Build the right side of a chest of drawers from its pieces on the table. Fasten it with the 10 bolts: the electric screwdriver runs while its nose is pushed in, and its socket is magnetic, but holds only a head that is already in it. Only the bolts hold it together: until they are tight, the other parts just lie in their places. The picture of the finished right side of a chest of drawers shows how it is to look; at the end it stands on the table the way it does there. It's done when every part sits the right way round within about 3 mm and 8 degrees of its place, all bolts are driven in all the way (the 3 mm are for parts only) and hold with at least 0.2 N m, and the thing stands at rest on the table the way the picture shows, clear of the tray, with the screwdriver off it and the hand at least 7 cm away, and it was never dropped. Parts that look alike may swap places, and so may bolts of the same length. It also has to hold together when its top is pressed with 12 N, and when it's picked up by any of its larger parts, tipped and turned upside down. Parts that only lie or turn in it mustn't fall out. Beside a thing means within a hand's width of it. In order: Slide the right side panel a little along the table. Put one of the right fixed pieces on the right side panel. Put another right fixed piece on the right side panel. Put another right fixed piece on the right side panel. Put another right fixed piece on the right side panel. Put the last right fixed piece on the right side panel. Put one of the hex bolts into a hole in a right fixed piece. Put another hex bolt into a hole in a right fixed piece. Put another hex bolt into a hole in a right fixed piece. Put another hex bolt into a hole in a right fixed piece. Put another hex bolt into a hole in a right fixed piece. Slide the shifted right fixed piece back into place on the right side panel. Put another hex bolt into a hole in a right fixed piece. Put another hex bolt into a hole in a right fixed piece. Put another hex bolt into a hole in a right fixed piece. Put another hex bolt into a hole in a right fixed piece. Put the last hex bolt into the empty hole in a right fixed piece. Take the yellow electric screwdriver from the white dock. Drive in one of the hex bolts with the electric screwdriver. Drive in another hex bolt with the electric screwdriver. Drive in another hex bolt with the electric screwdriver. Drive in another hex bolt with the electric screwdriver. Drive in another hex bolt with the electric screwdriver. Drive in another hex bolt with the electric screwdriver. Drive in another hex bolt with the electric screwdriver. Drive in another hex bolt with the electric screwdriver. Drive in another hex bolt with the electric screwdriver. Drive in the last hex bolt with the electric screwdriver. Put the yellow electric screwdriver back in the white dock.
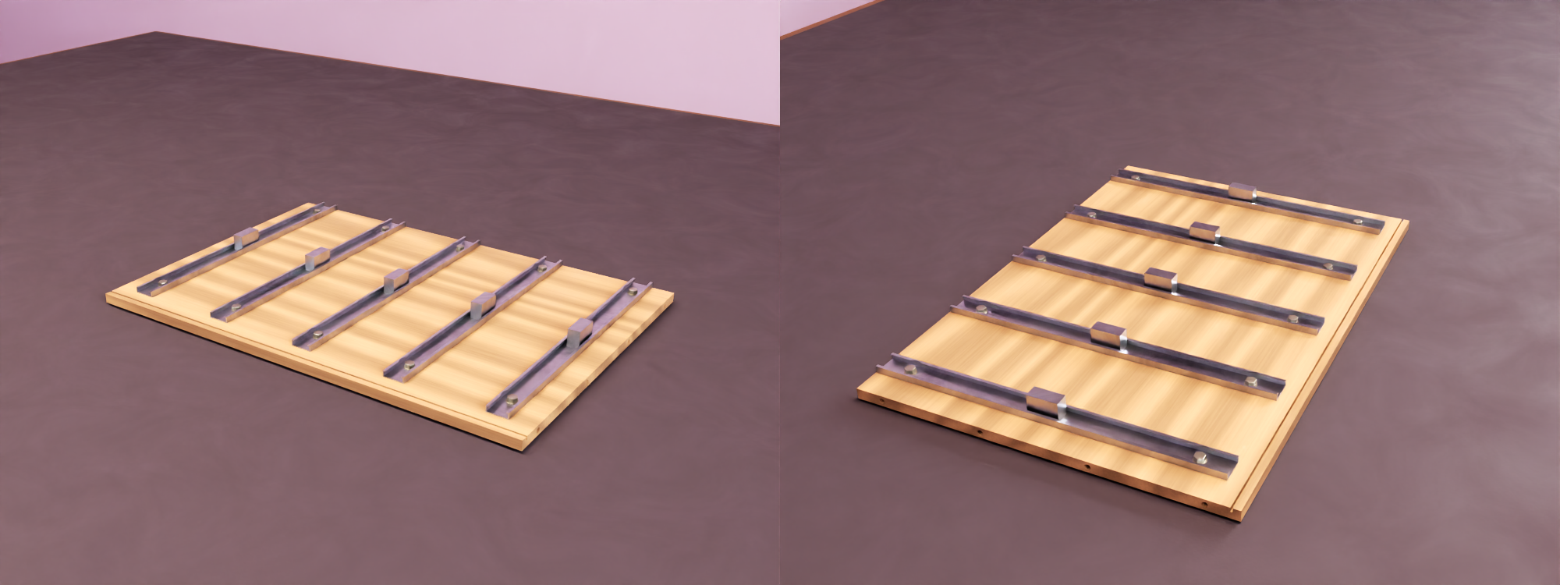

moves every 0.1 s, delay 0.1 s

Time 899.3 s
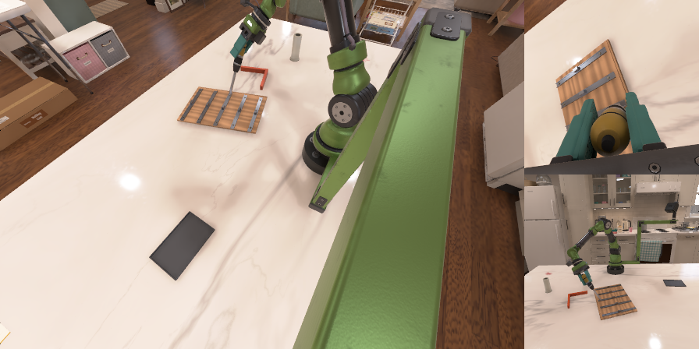C560 R476598438432570481534554577033e527518385

R505501506497500503500
R504498504498500502500
R503497503
R502497502
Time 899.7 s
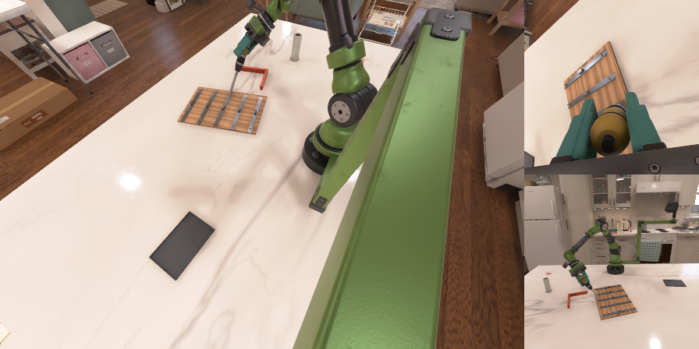C560 R478599440429567478532559575033e528519388

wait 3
R500499500
hold
hold
R500499500
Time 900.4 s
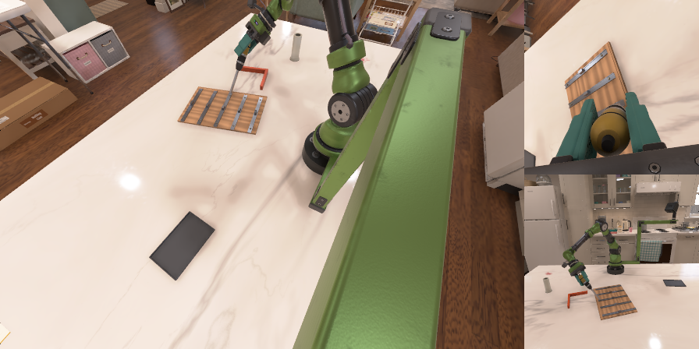C560 R478598440429567478532559575033e528519388

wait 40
R500499500
R499497500500500499500
R497494499501499499500
R492490497504499497500
R488487495507499495500
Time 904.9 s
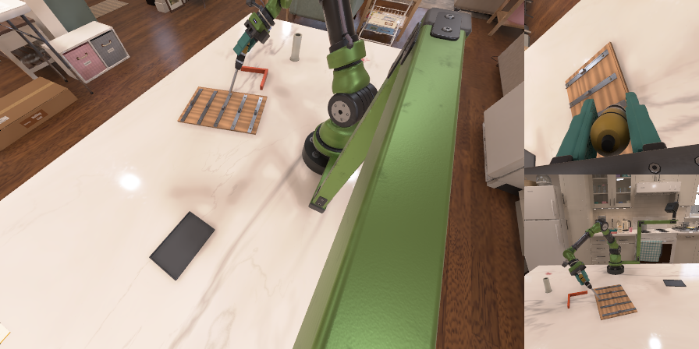C560 R477596440431569479532556576033e528518386

R483485492509498494500
R480485490510498493500
R479488489511498491500
R479491488512498491500
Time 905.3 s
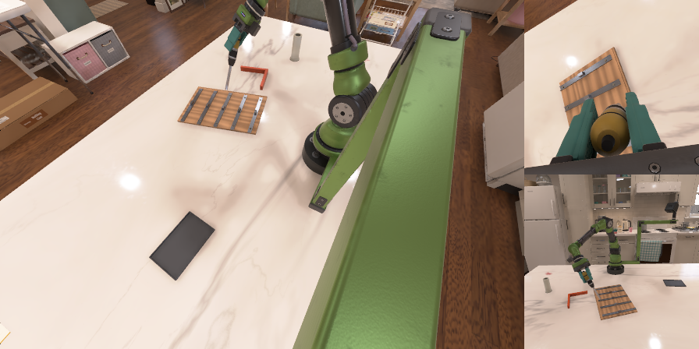C560 R470591437438577487535543583033e526514378

R478493487512498491500
R477495486512498491500
R477498486512499491500
R477500486512499491500
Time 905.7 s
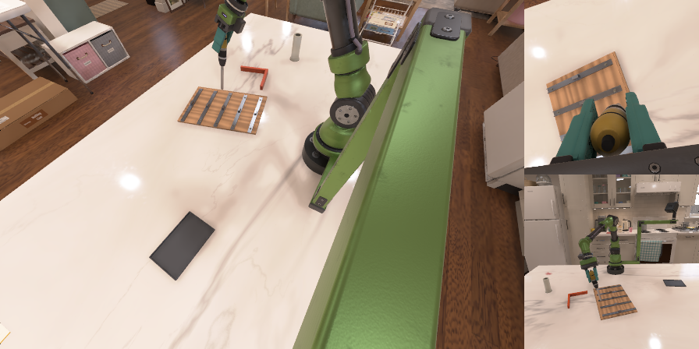C560 R460589431449586500537522590033e524511368

R479501488510499492500
R482501491509499493500
R487501494507500495500
R491500494504500497500
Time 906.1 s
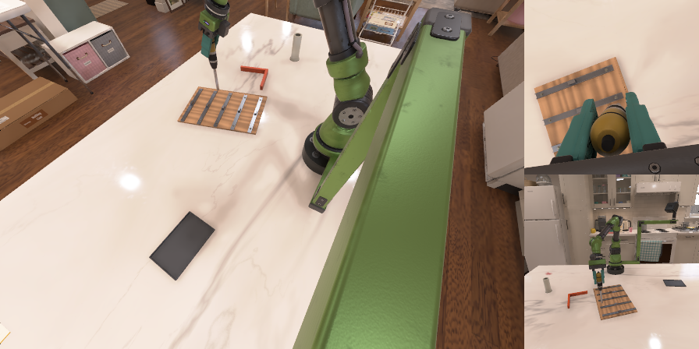C560 R451589426460591513538503593033e518512360

R496500497
hold
R500500500500500499500
hold
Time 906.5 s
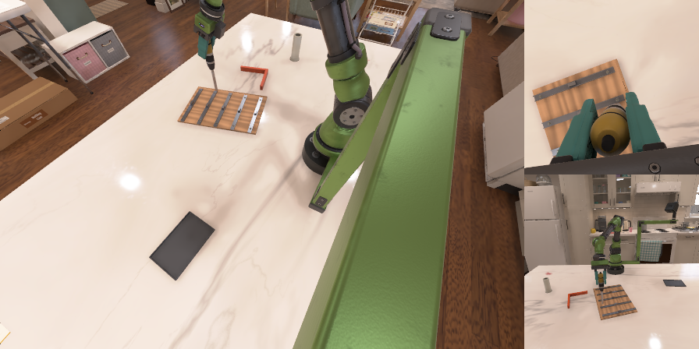C560 R450589425461591515538501593033e517512359

hold
hold
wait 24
R499500501
R496501502
